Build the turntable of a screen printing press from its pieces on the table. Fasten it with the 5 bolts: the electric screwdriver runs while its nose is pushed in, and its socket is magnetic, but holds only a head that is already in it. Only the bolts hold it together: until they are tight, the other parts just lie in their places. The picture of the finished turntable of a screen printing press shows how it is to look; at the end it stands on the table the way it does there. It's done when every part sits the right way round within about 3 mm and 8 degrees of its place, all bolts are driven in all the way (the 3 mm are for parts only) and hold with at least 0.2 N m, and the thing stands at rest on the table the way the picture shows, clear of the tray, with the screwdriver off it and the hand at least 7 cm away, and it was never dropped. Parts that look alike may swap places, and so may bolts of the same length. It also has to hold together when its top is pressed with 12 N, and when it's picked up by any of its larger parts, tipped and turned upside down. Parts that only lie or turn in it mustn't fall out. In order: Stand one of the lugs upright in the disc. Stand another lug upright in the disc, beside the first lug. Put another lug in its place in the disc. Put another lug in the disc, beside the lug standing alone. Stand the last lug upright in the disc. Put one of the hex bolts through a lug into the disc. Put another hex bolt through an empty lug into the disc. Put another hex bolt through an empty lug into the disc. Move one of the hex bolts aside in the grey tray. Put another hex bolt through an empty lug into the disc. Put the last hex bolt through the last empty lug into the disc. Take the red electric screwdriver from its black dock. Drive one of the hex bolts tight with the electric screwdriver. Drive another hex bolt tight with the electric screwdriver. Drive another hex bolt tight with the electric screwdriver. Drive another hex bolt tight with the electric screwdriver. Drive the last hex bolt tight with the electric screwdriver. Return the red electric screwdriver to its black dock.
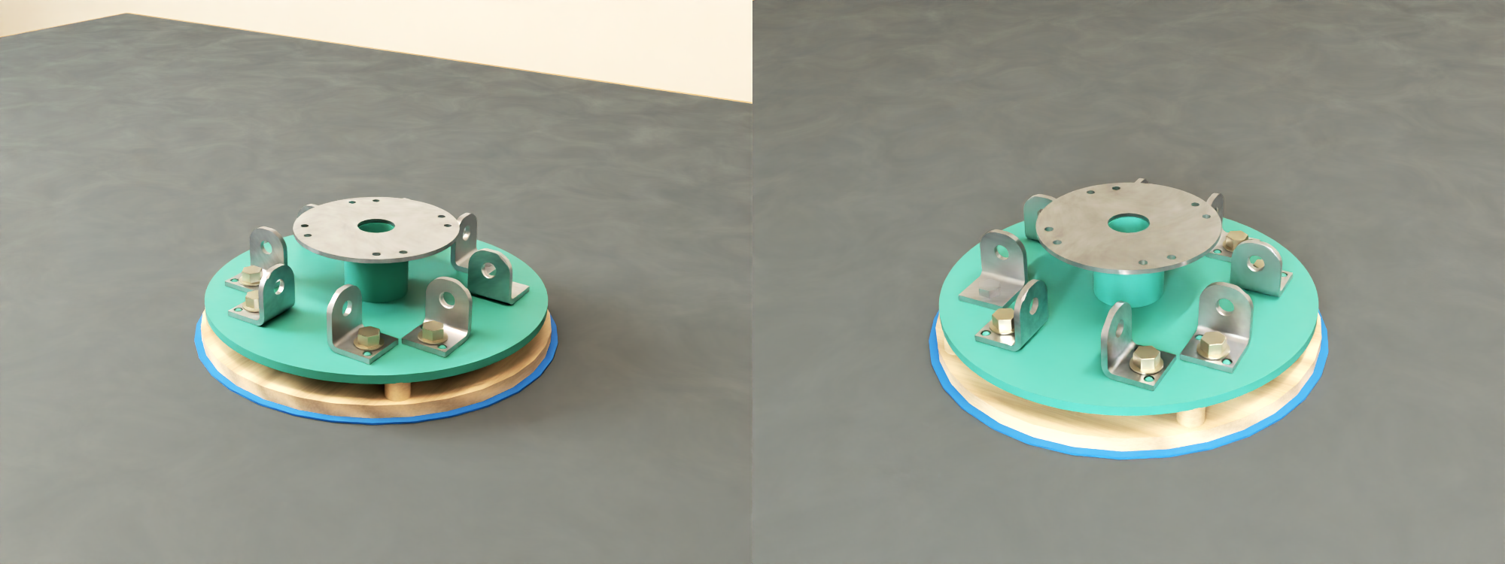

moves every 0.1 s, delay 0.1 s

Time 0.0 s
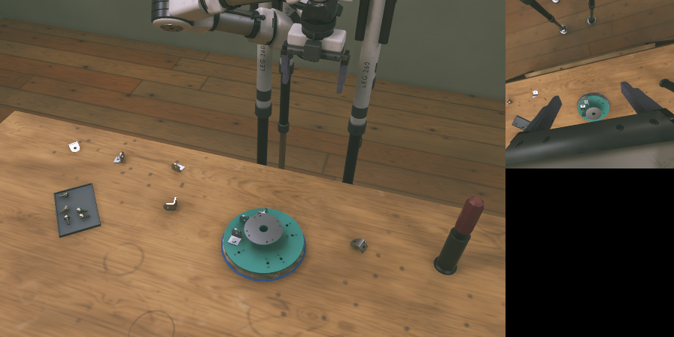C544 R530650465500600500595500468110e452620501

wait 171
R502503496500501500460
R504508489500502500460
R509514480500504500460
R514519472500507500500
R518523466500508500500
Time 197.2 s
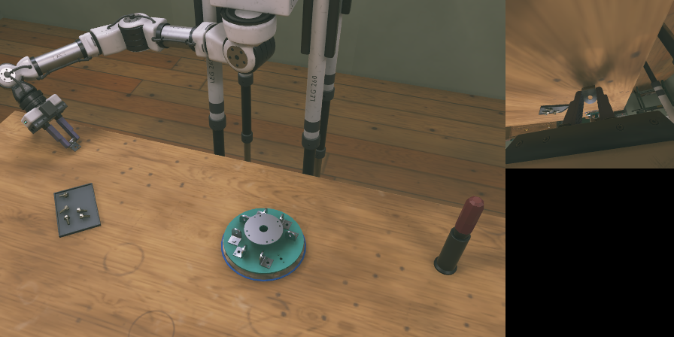C544 R371715495562571466548500588024e414664555

R497505501
R498504501
R499503501
R499502501
hold
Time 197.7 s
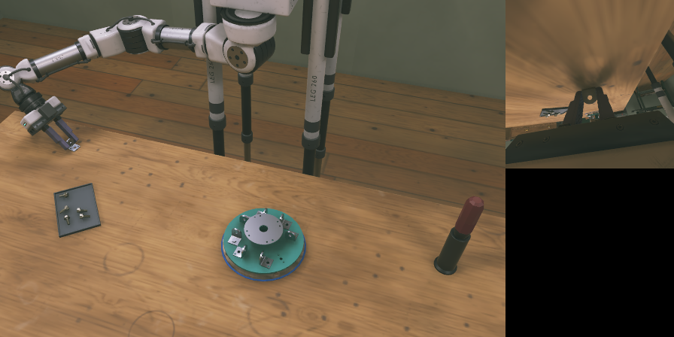C544 R370717495562571466548500588024e414664554

hold
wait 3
R500500500500500500510
hold
hold
hold
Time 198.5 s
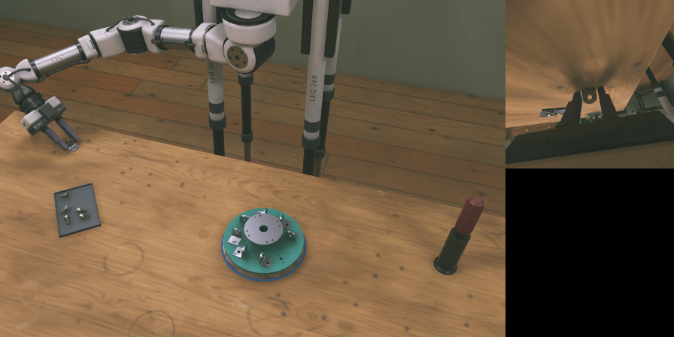C544 R369717495562571466548500588034e414665553

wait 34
R500495501
R500486501
R500481501501494503500e497481499
R500483500503485507500e494472492
R499489499504477511482e492464486
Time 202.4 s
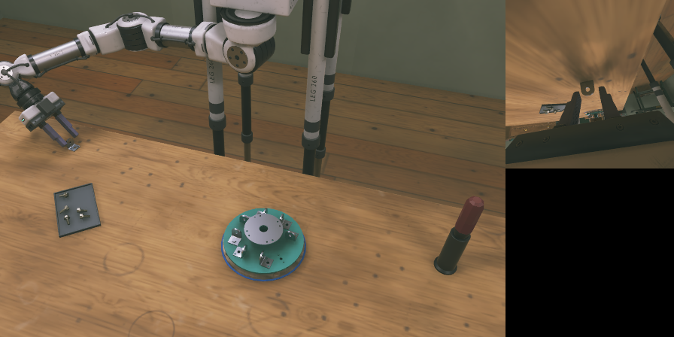C544 R369712496562572468546500589034e414661554

R498494500504473513500e493464485
R499498501503471514500
R499498500502471514500
R499498500500471515500
R499499501498471515500
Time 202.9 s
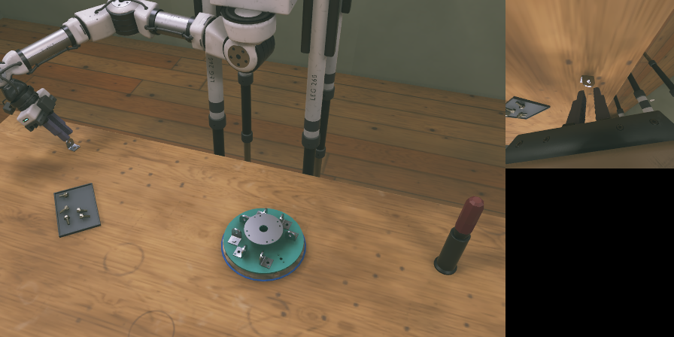C544 R369709496551586500499500600016e411646548

R499499501496471514500
R498498500495471514500
R499499500493471514500
R499499501492471513500
R499500501491471511500
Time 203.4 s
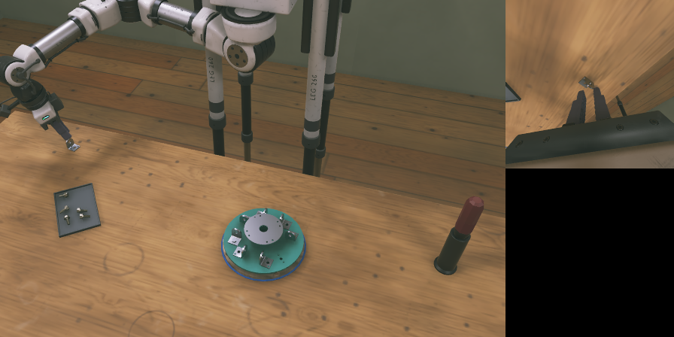C544 R368709496522597513448500585016e415639555

R499500500490471510500
R500502500490475508500
R500503500492481506500
R500504500495488503500
hold
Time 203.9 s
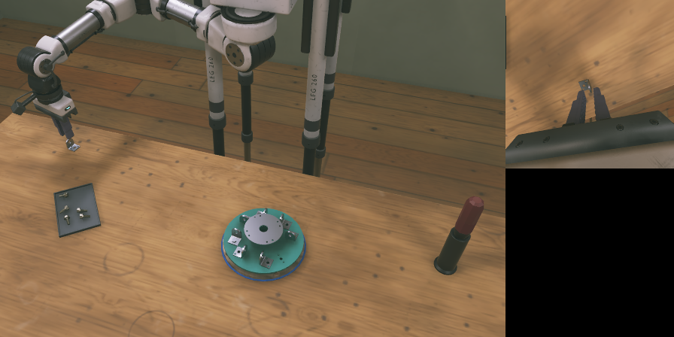C544 R368709496501600502415500552016e422641566

R500501500499499500500
hold
hold
hold
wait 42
R500503500
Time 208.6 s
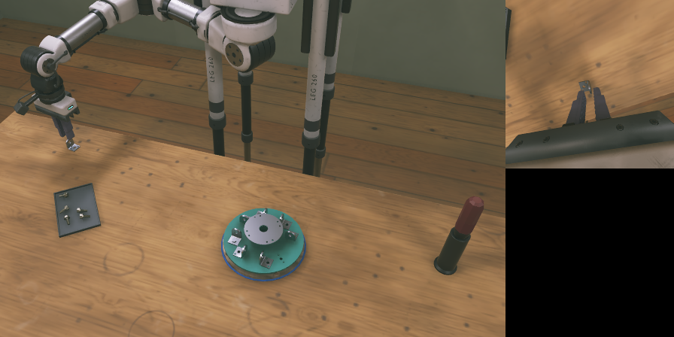C544 R368710496500600500412500548016e422642568

R500510501
R499515501
R499516500
R500511500
hold
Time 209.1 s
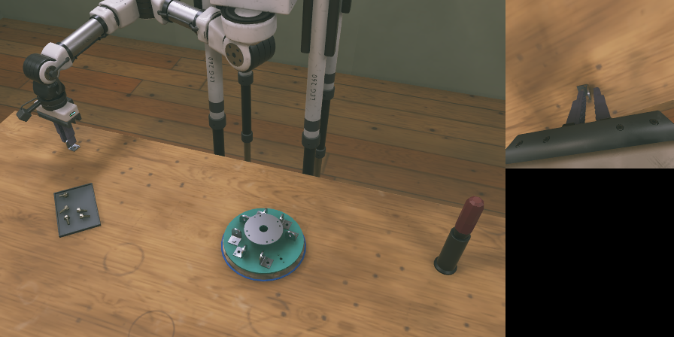C544 R367716496500600500412500548016e422644568

hold
R500500500500500500484
hold
hold
hold
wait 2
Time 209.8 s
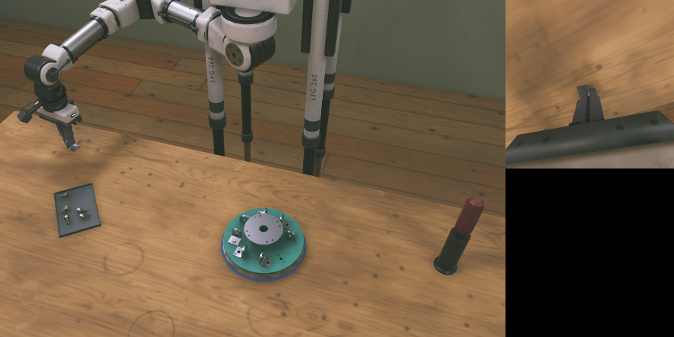C544 R368716496500600500412500548003e422645568

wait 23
R500499500
R501492500
R502482499500501500500
R509473493500503500500
R518468486500505500500
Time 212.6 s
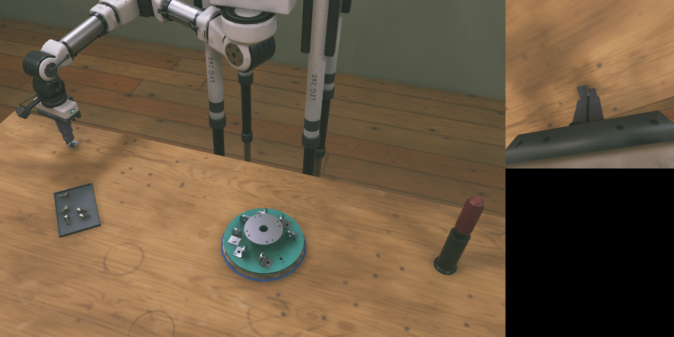C544 R368711496500600500413500549002e422643568

R527471481500508500500
R534476478500510500500
R538483475500512499500
R540488472500512499500
R541493471500512499500
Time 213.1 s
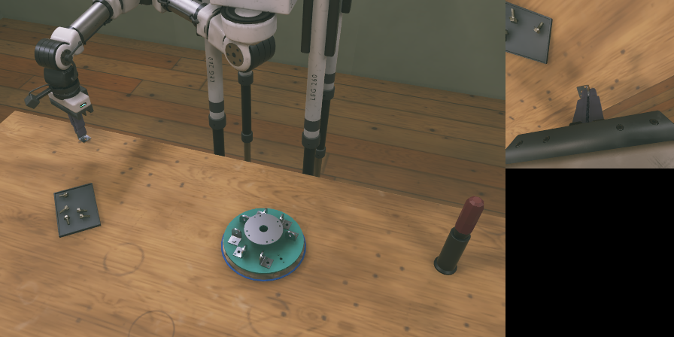C544 R385699485500600500423500563002e423634567

R542498471500513500500
R543499471500513500500
R545499470500513499500
R545500470500513499500e489494478
R544502470500513500500
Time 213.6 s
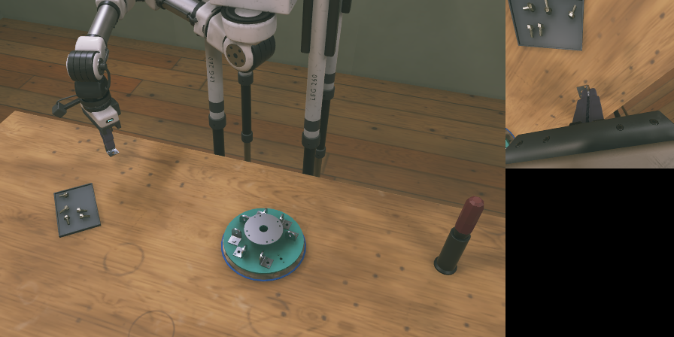C544 R410697468500600500441500581002e419627557

R544502469500513500500
R544501469500513500500
R544500470499513499500
R543499470499513499500e486501462
R543498470500513500500e484510458
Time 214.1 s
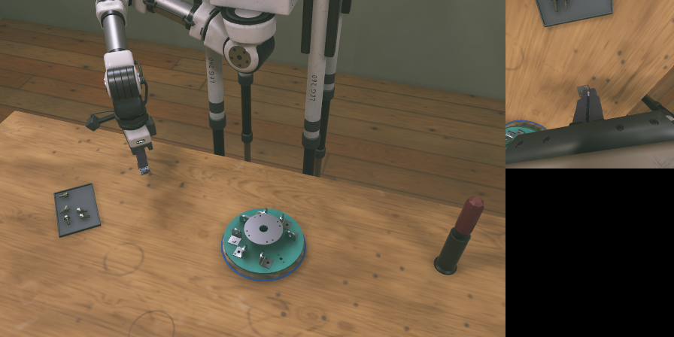C544 R434698452500600500462500592002e412623538

R544499470500513500500
R545500471500514500500
R545500472500514500500
R543500472499513499500e497503448
R542499471499513499500e496515447
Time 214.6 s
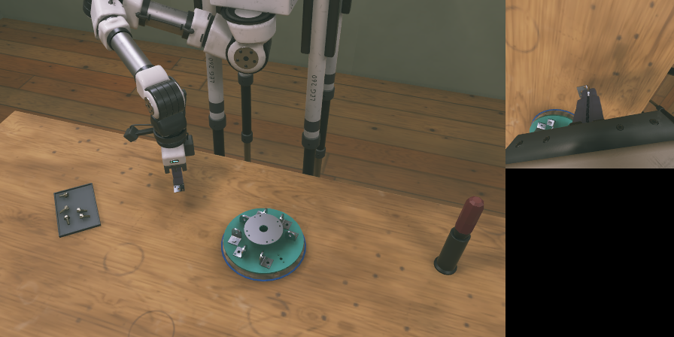C544 R455697439499600501483499599002e409622516

R542500470500513500500
R544500470500513500500
R544500470500513500500
R544499470499513499500
R544500469499513500500e523499449
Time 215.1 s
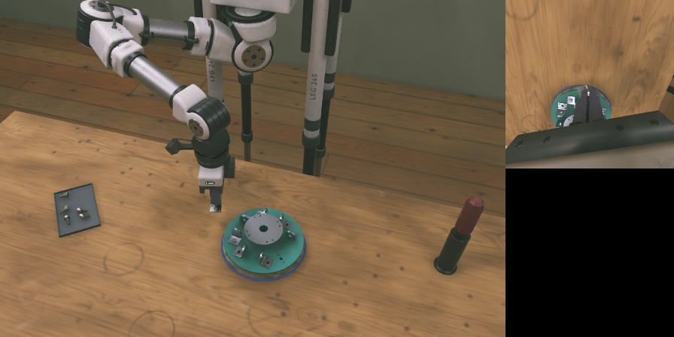C544 R478697423500600501507499600002e413623487

R544500470500513500500
R544501470500513500500
R544501470499513499500
R542503471499512499500
R538503474500511500500e535489466
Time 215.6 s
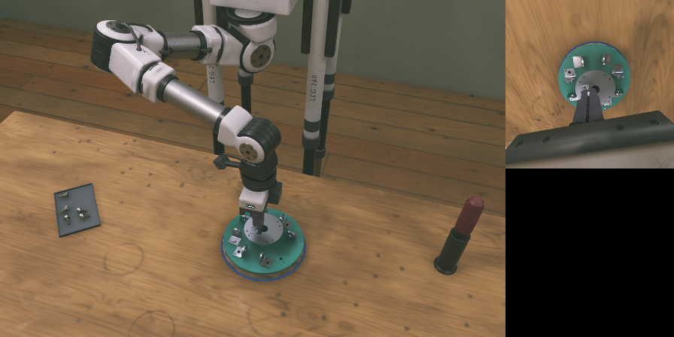C544 R502698407500600500530500595002e428622461

R529503481500508500500e537472478
R520500487499506500500e533465490
R510499493e520477498
hold
hold
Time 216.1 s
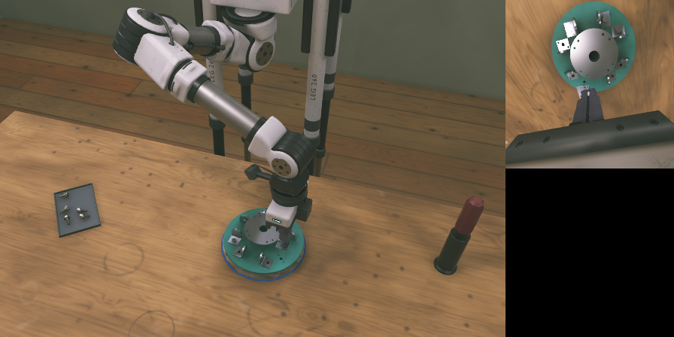C544 R513699399499600500541500591002e445611451

hold
hold
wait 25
R500501500
R501507501e504497499
R501513501e507495497
